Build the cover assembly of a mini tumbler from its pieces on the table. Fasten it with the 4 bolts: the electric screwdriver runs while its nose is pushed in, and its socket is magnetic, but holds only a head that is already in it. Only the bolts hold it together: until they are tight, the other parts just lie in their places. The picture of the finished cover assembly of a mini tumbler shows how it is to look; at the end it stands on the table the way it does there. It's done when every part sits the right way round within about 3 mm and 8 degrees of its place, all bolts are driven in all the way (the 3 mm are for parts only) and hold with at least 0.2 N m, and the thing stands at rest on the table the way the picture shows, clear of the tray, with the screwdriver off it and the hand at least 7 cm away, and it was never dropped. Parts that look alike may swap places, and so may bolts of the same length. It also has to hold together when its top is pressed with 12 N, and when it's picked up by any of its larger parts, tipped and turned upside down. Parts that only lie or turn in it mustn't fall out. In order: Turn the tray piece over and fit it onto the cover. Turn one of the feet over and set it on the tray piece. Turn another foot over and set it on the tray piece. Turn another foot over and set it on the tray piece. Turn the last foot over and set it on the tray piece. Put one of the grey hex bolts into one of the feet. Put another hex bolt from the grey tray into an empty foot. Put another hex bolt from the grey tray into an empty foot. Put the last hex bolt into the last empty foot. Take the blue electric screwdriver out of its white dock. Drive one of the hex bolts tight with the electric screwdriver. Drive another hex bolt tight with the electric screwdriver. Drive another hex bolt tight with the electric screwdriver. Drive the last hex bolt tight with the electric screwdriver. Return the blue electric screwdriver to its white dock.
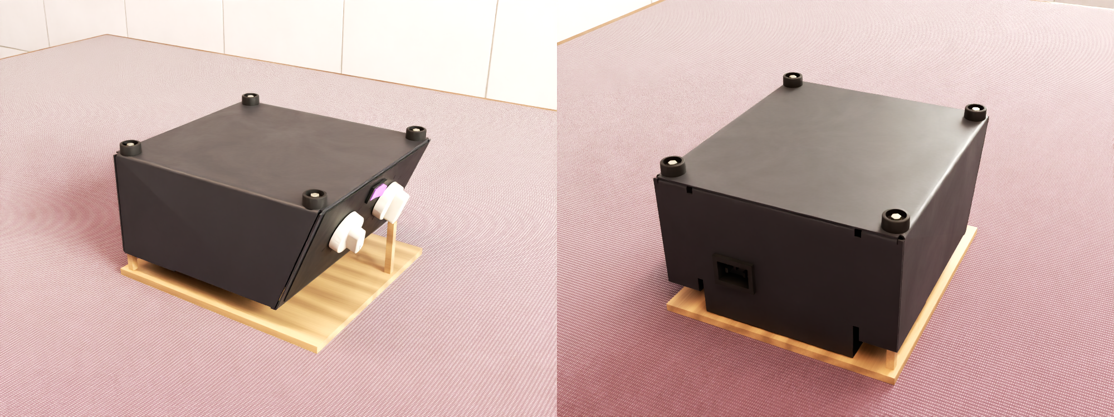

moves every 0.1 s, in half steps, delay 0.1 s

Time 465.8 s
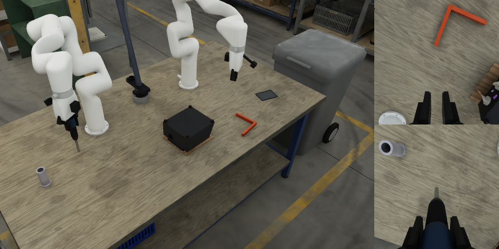C541 R386726512499600498533502594034e349667613 L562733615501600498465499406014e498654700

R589494546502470499500
R592498548502468499500
R590494548499470498500
R590492548500472500500e485500481
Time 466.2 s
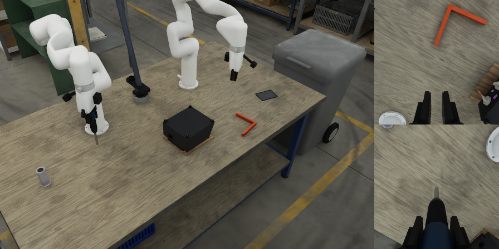C541 R405725523499600499512501599034e345668612 L562733615501600498465499406014e498654700

R588490551500470500500
R588490551502470499500
R588488551501470498500
R588490551502470499500e505484465
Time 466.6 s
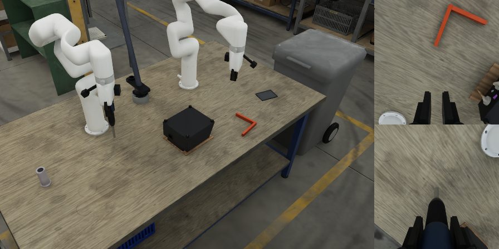C541 R420723532499600499493501600034e344666607 L562733615501600498465499406014e498654700

R588490551499470498500
R593492551500468500500
R590490550499470498500
R592490549500470500500
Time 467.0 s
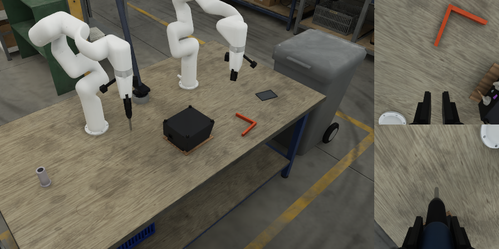C541 R438722543500600499472501596034e348662600 L562733615501600498465499406014e498654700

R592490549499470498500
R590492548500470500500e545476461
R590492550502470499500
R588492549502472499500
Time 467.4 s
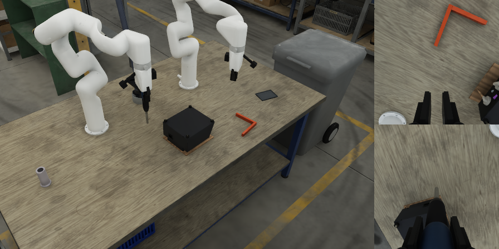C541 R458720556500600499450501587034e358657592 L562733615501600498465499406014e498654700

R582496544499474498500
R570498535499478498500
R551500526500482500500
R531496516500488500500
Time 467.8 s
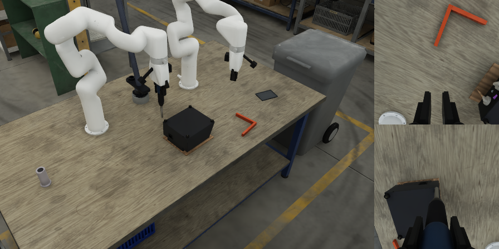C541 R473720564500600499436501577034e369654588 L562733615501600498465499406014e498654700

R515496508
hold
hold
hold
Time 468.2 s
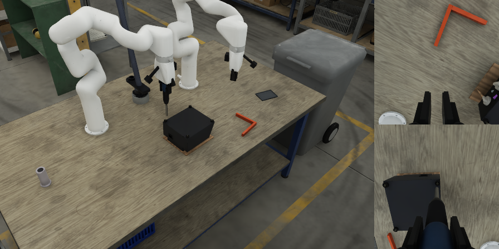C541 R475720565500600499434501575034e370654588 L562733615501600498465499406014e498654700

hold
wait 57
R500500500
R498504499
R496512499
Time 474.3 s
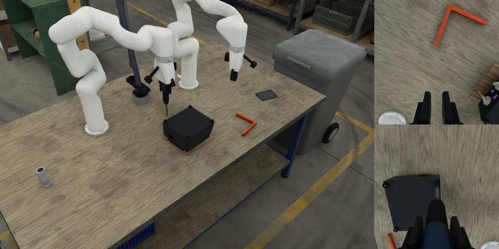C541 R474720565500600499435501576034e370654588 L562733615501600498465499406014e498654700

R495516497
R495518497
R497516497
R499512498
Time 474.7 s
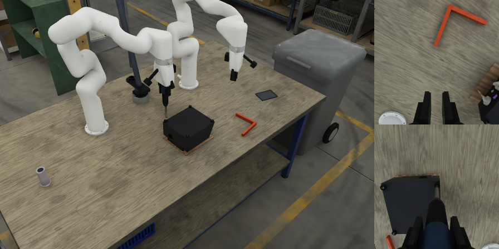C541 R473724564500600499435501576034e369654588 L562733615501600498465499406014e498654700

R500506500
hold
R500500500
hold
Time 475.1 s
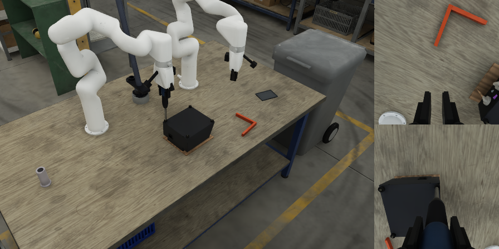C541 R473725564500600499435501576034e369654588 L562733615501600498465499406014e498654700

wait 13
R499498502
hold
hold
hold
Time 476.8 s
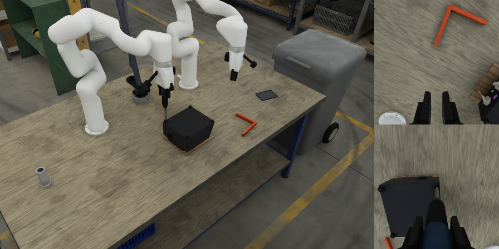C541 R473725565500600499435501576034e369654588 L562733615501600498465499406014e498654700

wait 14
R498504501
R498508501
R498510501
R499510498
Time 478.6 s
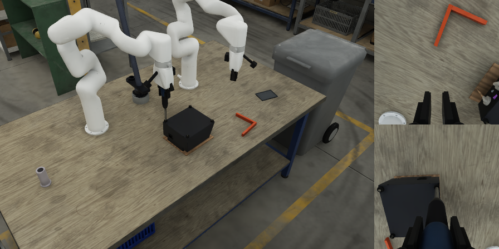C541 R473726565500600498435501576034e369654588 L562733615501600498465499406014e498654700

R500510500
hold
hold
R500510500
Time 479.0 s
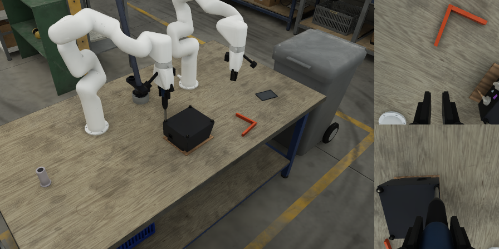C541 R473727564500600498435501576034e369654588 L562733615501600498465499406014e498654700

R500510500501500498500
hold
hold
hold
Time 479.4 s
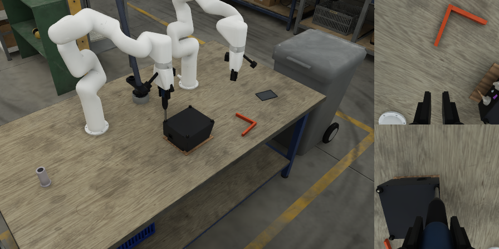C541 R473727564500600499435501576034e369654588 L562733615501600498465499406014e498654700

R498510501
hold
hold
hold
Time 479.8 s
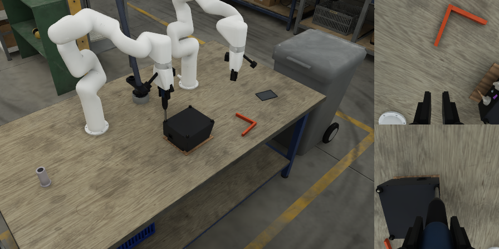C541 R473727564500600499435501576034e369654588 L562733615501600498465499406014e498654700

R500510500
hold
hold
hold
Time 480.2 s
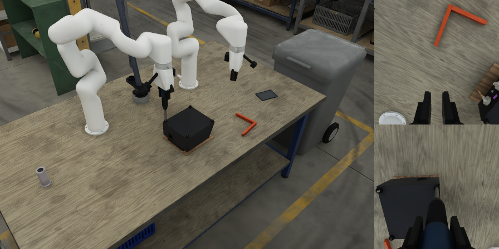C541 R473727564500600499435501576034e369654588 L562733615501600498465499406014e498654700

R500510500
hold
hold
hold
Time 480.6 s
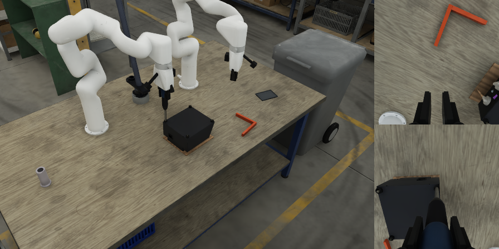C541 R473728564500600499435501576034e370654588 L562733615501600498465499406014e498654700

R498510501
hold
hold
hold
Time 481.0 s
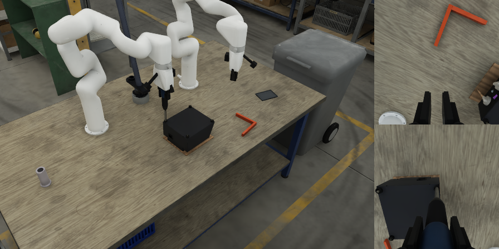C541 R473728564500600499435501576034e369654588 L562733615501600498465499406014e498654700

R500510500
hold
hold
hold
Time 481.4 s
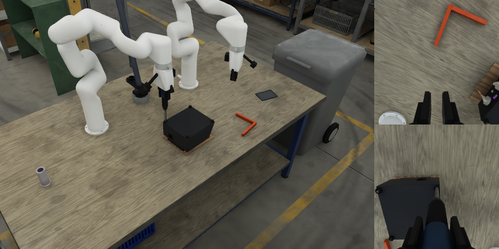C541 R473728564500600499435501576034e369654588 L562733615501600498465499406014e498654700

R501510502
hold
hold
R498510501
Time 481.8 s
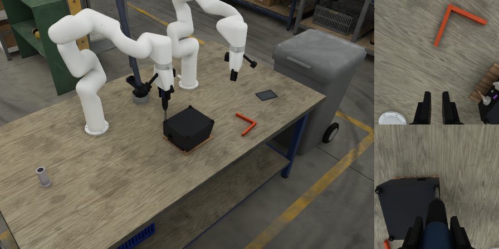C541 R473728564500600499435501576034e370654588 L562733615501600498465499406014e498654700

hold
hold
hold
hold
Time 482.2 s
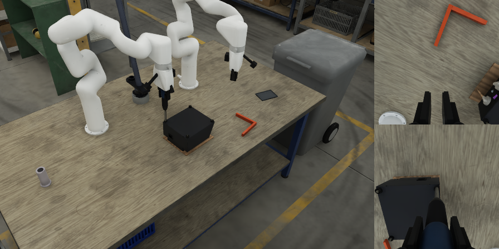C541 R473728564500600499434501575034e369654588 L562733615501600498465499406014e498654700

R500510500
hold
hold
hold
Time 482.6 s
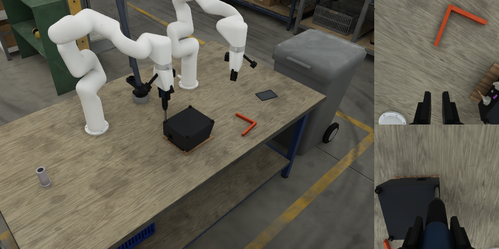C541 R473728564500600499435501576034e369654588 L562733615501600498465499406014e498654700

hold
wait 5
Re514504550
hold
R501504502
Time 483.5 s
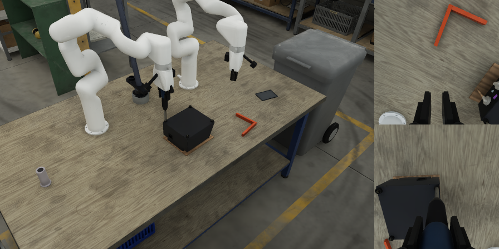C541 R473728564500600499434501576034e371655594 L562733615501600498465499406014e498654700

R499500502
R498498501
R498500501
hold
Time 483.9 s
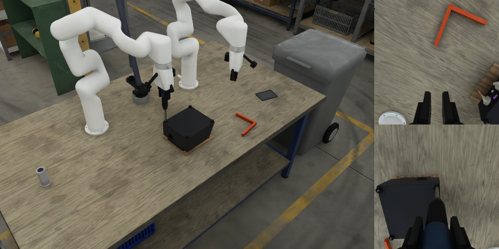C541 R473728564501600499435501576034e370655595 L562733615501600498465499406014e498654700

hold
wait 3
R500502500
R500506500
R500508500
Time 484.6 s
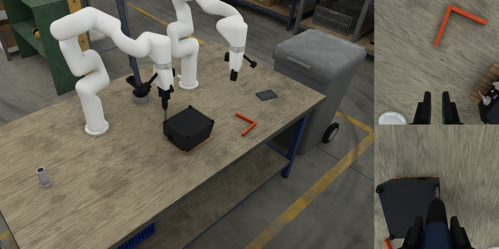C541 R473728564501600499435501576034e370655595 L562733615501600498465499406014e498654700

R500510500
hold
hold
R500508500
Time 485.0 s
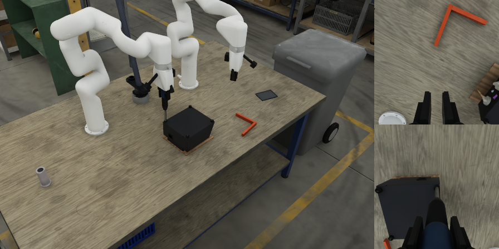C541 R473728564501600499434501575034e371655595 L562733615501600498465499406014e498654700

R500510500
hold
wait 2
R501510502
hold
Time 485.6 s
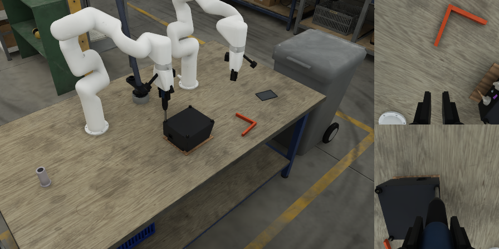C541 R473728564500600499435501576034e371655594 L562733615501600498465499406014e498654700

hold
R498510501
hold
hold
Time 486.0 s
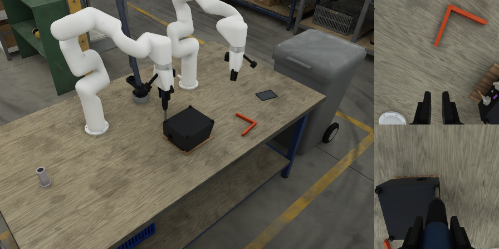C541 R473729564501600499435501576034e371655595 L562733615501600498465499406014e498654700

hold
hold
hold
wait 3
Re506502513
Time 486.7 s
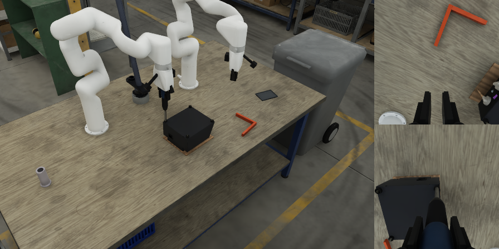C541 R473729564501600499435501576034e371655595 L562733615501600498465499406014e498654700

R501506502
R501502502
R499500502
R498498501
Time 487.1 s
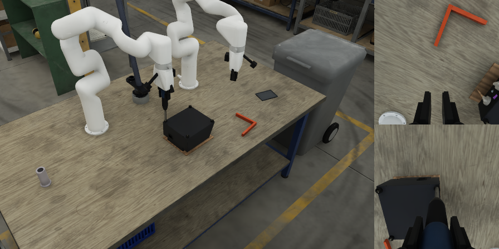C541 R473728565500600498435501576034e371655596 L562733615501600498465499406014e498654700

hold
R500502500
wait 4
R500506500
hold
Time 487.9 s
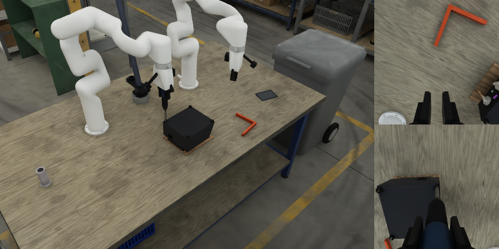C541 R473728564501600499435502576034e371655596 L562733615501600498465499406014e498654700

R500508500
R500508500
hold
R500508500
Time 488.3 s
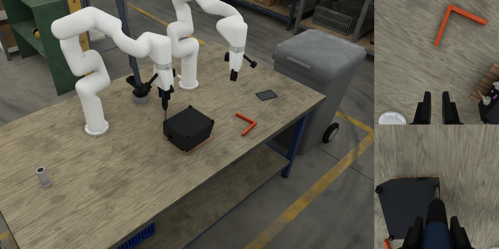C541 R473728564500600499434501575034e371655596 L562733615501600498465499406014e498654700

hold
R500510500
hold
hold
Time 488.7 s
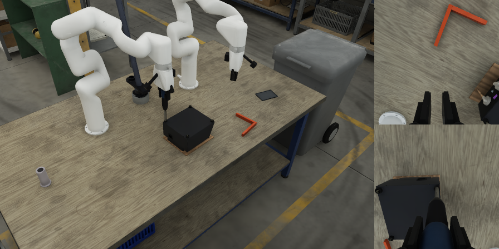C541 R473728564500600499435501576034e371655596 L562733615501600498465499406014e498654700

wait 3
R499510502
hold
hold
R500508500
hold
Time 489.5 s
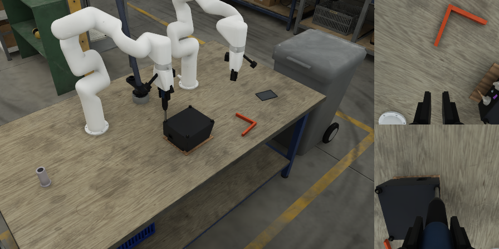C541 R473729565501600498435502576034e371655596 L562733615501600498465499406014e498654700

hold
hold
hold
hold
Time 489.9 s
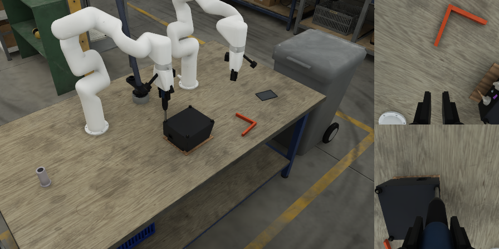C541 R473729564500600499435501576034e371655596 L562733615501600498465499406014e498654700

Re503502510
hold
R499504502
R498500501
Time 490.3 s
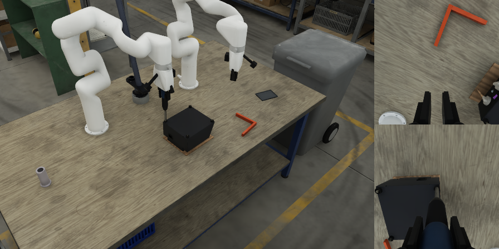C541 R473728564501600499435501576034e372655597 L562733615501600498465499406014e498654700

R498498501
R500500500
hold
hold
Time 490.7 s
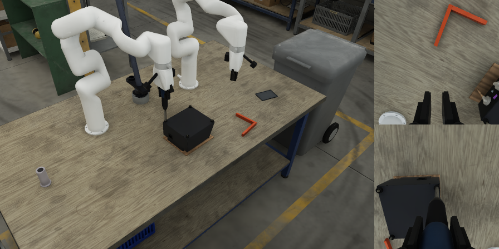C541 R473728564501600499435501576034e371655598 L562733615501600498465499406014e498654700

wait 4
R500506500
R500508500
hold
R498508501
hold
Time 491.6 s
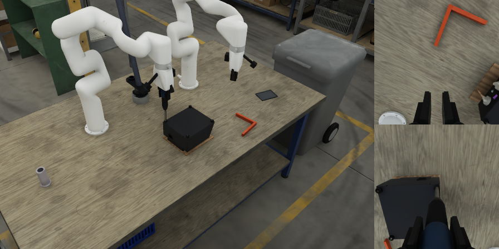C541 R473728564501600499434501576034e371655598 L562733615501600498465499406014e498654700

R499508502
R501508502
R500510500
hold
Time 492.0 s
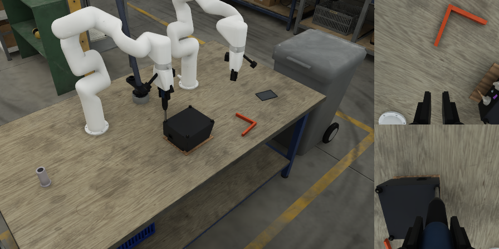C541 R473728565501600498434502576034e371655598 L562733615501600498465499406014e498654700

hold
hold
R499510502
hold
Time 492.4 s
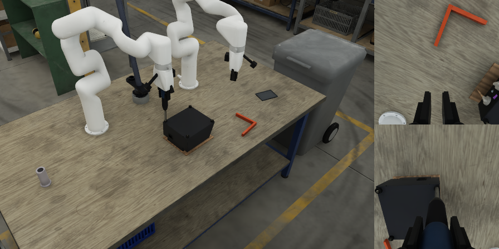C541 R473728564501600499435501576034e372655598 L562733615501600498465499406014e498654700

hold
hold
R500510500
hold
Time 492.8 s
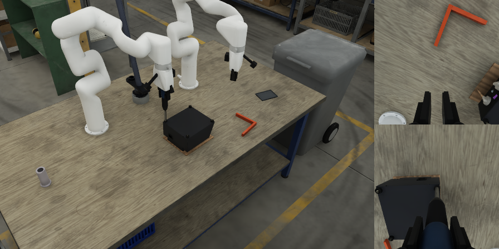C541 R473729565501600498435502576034e371655598 L562733615501600498465499406014e498654700

hold
hold
hold
hold
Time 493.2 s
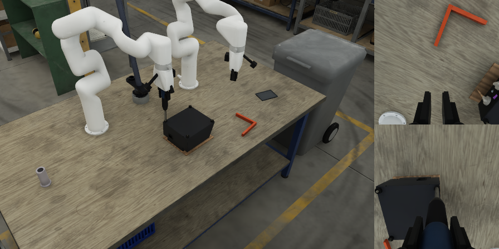C541 R473729564501600499435501576034e372655597 L562733615501600498465499406014e498654700

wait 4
R498508501
R500504500
R500502500
R501500502
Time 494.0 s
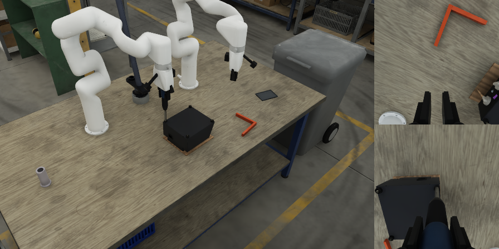C541 R473728564500600499435501576034e372655597 L562733615501600498465499406014e498654700

R499500502
hold
hold
hold
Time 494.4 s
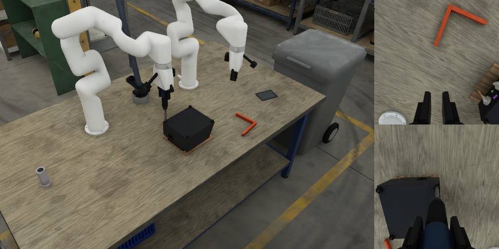C541 R473728565501600498435502576034e371655598 L562733615501600498465499406014e498654700

hold
hold
R500506500
R500508500
hold
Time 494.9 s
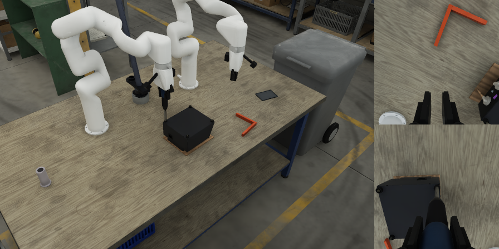C541 R473728564501600499435501576034e371655598 L562733615501600498465499406014e498654700

R498508501
hold
R498508501
R500508500
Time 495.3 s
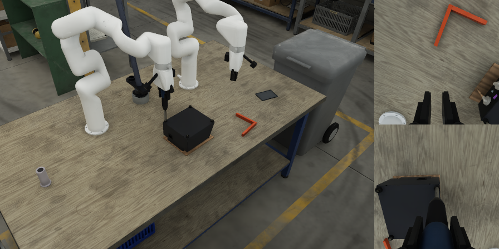C541 R473728564501600499434502576034e371655598 L562733615501600498465499406014e498654700

R500510500
hold
hold
hold
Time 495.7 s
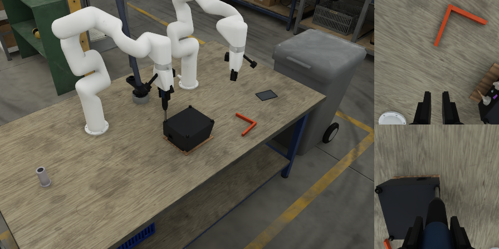C541 R473728564501600499435501576034e371655598 L562733615501600498465499406014e498654700

hold
R498510501
hold
hold
hold
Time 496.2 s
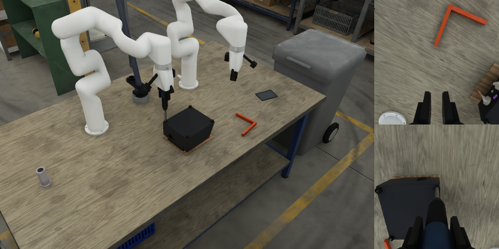C541 R473729564501600499435501576034e371655598 L562733615501600498465499406014e498654700

hold
R501510502
hold
hold
